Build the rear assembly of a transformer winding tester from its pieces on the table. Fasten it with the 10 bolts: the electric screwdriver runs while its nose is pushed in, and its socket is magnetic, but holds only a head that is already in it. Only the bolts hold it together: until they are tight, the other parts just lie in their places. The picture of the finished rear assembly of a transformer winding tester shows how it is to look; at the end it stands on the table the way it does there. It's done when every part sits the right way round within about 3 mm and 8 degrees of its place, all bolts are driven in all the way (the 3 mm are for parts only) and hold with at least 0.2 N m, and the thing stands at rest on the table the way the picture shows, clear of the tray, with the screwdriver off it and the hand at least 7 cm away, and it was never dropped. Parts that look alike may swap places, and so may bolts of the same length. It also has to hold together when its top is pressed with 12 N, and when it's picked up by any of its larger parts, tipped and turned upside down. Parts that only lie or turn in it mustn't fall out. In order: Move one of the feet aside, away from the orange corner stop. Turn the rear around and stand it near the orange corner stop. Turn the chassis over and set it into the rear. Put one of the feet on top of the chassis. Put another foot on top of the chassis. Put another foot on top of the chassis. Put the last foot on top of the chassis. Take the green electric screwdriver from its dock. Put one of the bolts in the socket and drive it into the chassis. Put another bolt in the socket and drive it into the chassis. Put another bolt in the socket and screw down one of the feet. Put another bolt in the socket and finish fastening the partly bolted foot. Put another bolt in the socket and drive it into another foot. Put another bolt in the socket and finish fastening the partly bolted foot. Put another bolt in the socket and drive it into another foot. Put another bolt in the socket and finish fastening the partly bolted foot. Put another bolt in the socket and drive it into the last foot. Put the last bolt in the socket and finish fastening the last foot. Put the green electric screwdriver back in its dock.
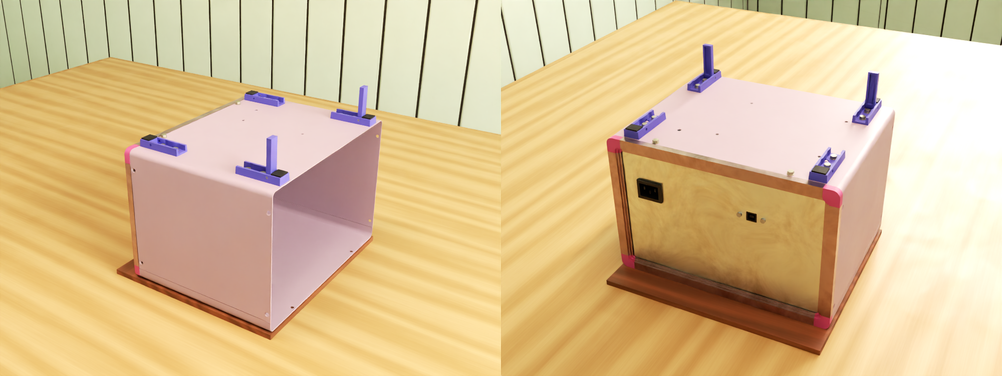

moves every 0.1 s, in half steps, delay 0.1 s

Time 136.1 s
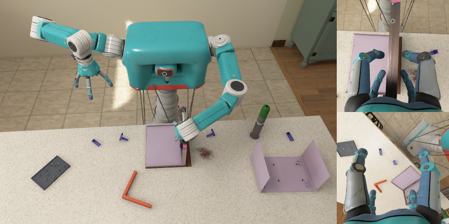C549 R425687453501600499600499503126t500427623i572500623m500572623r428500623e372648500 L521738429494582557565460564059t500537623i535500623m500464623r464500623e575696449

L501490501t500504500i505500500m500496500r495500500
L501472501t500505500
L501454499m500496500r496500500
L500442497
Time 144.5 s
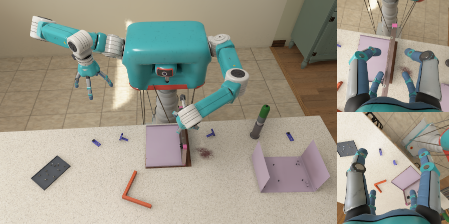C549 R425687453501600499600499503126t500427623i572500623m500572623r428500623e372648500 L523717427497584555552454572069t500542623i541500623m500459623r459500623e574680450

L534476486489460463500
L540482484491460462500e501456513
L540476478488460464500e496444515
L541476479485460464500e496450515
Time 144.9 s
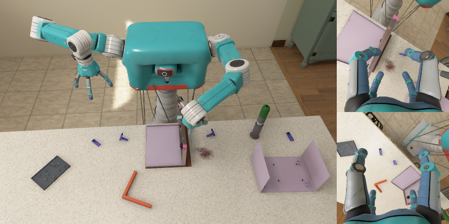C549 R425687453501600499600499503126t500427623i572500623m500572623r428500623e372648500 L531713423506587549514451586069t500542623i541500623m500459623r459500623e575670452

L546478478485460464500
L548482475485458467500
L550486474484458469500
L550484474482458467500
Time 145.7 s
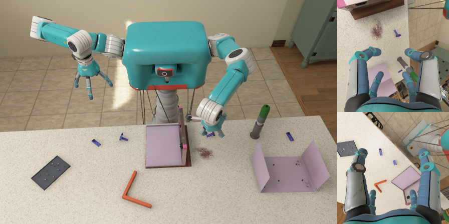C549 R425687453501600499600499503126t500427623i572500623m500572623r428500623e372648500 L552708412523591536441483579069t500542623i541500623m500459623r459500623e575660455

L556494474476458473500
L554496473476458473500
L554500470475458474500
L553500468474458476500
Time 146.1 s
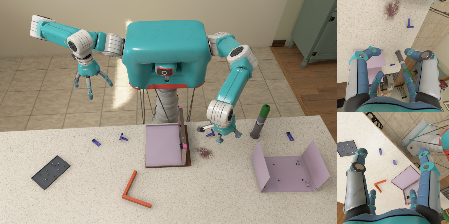C549 R425687453500600499600500503126t500427623i572500623m500572623r428500623e372647500 L565707406531591529418510557069t500542623i541500623m500459623r459500623e577658456

L551502470472458477500
L550504474472458477500
L548506478471458478500
L546506481469458480500
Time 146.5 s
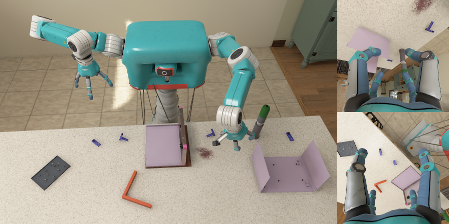C549 R425687453501600499600499503126t500427623i572500623m500572623r428500623e372647500 L576709399539590522409534524069t500542623i541500623m500459623r459500623e578659456

L543508484468460481500
L541510485468460481500
L541510485466458482500
L538512488465458484500
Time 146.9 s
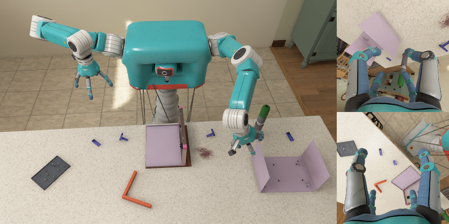C549 R425687453501600499600499503126t500427623i572500623m500572623r428500623e372647500 L585712395546588514413548486069t500542623i541500623m500459623r459500623e582658456

L533514491465460484500
L528514492463460485500
L523518495465462487500
L518520499468466490500e520506503
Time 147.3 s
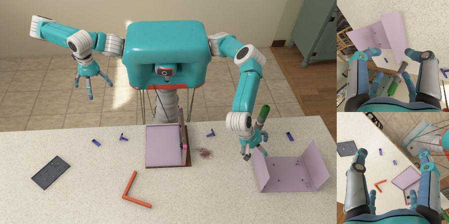C549 R425687453501600499600499503126t500427623i572500623m500572623r428500623e372647500 L592716392553584506429548449069t500542623i541500623m500459623r459500623e585658457

L514520500473472492500
L511524500479478495500
L510526499
L508526500
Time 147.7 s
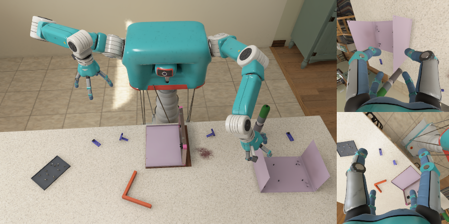C549 R425687453501600499600499503126t500427623i572500623m500572623r428500623e372648500 L595721392557582502443541429069t500542623i541500623m500459623r459500623e588659457

L506514500500500500500
hold
hold
hold
L500496503
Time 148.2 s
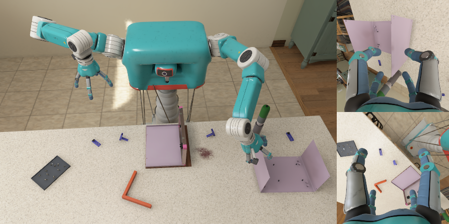C549 R425687453501600499600499503126t500427623i572500623m500572623r428500623e372648500 L596725392557582502443541428069t500542623i541500623m500459623r459500623e589661457

hold
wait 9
L503500500
L507514496
L511532492499502499500
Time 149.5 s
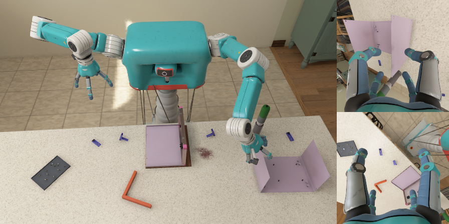C549 R425687453501600499600499503126t500427623i572500623m500572623r428500623e372648500 L597725391557582502443541428069t500542623i541500623m500459623r459500623e589661457

L517546495
L518550499
L517546503499500501500e517530495
L514538503t500495500i495500500m500505500r505500500
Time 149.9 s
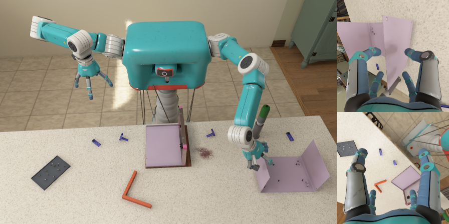C549 R425687453501600499600499503126t500427623i572500623m500572623r428500623e372648500 L600736390557582501443541429069t500542623i541500623m500459623r459500623e590666455

L513526502
L508514500500500500500t500495500m500505500r505500500
L504506501t500495500i495500500m500505500r505500500
L500500503t500495500i495500500m500505500r505500500
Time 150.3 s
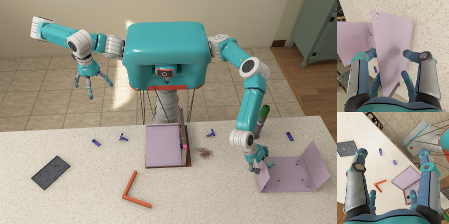C549 R425687453501600499600499503126t500427623i572500623m500572623r428500623e372648500 L603742390557582501443540429060t500537623i537500623m500463623r463500623e592670455

L500496503t500495500i495500500m500505500r505500500
Lt500495500i495500500m500505500r505500500
Lt500495500i495500500m500505500r505500500
Lt500495500i496500500m500505500r505500500
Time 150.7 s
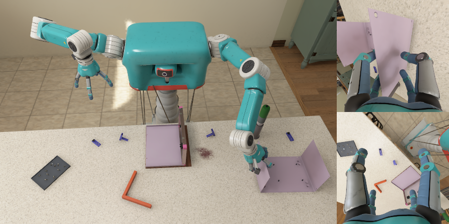C549 R425687453501600499600499503126t500427623i572500623m500572623r428500623e372648500 L603742390557582501443540429048t500530623i531500623m500469623r469500623e592671454

Lt500495500i495500500m500505500r505500500
Lt500495500i496500500m500505500r505500500
Lt500495500i496500500m500505500r505500500
Lt500495500i496500500m500506500r505500500
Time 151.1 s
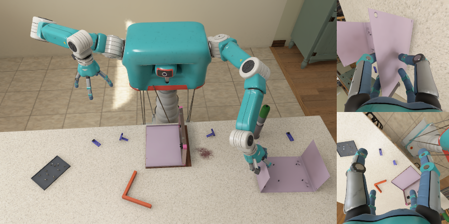C549 R425687453501600499600499503126t500427623i572500623m500572623r428500623e372648500 L603742390557582501443540429036t500524623i526500623m500474623r474500623e592671454

Lt500495500i496500500m500506500r505500500
Lt500495500i496500500m500506500r505500500
Lt500495500i495500500m500506500r505500500
Lt500495500i495500500m500506500r505500500
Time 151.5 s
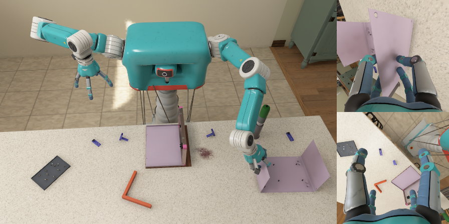C549 R425687453501600499600499503126t500427623i572500623m500572623r428500623e372648500 L603742390557582501443540429024t500518623i522500623m500481624r480500623e592671454

Lt500495500i495500500m500506500r505500500
Lt500495500i495500500m500500499r506500500
Lt500495500i495500500m500499499r506500500
Lt500501500i495500500r501500499
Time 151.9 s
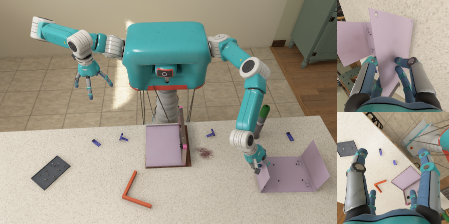C549 R425687453501600499600499503126t500427623i572500623m500572623r428500623e372648500 L603742391557582501443540429016t500513624i517500623m500484624r484500624e592670455

Lt500493496i489500495m500514494r512500493
Lt500482488i475500483m500529482r527500481
Lt500473480i466500471m500537471r537500469
Lt500474479i470500475m500531475r537500467
L504492501t500475480i473500478m500529477r536500468
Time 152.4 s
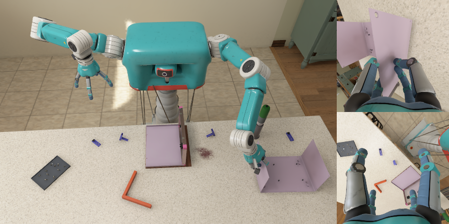C549 R425687453501600499600499503126t500427623i572500623m500572623r428500623e372648500 L602742390555583501442539429005t500510622i509500619m500491619r487500622e593670455

Lt500476481r535500469
Lt500479484i472500477m499530476r533500471
Lt500481486i471500476m499530475r532500473
Lr532500472
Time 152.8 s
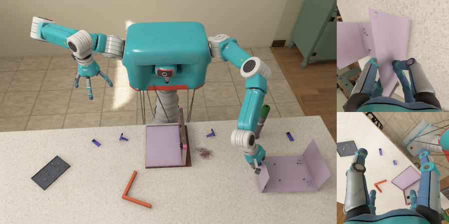C549 R425687453501600499600499503126t500427623i572500623m500572623r428500623e372648500 L602742391554584501442539429002t500506619i509500620m500491620r490500620e593670455

L499490501500500492500
Lm499530474
L499492501500500492500m499530474
Lm499530474
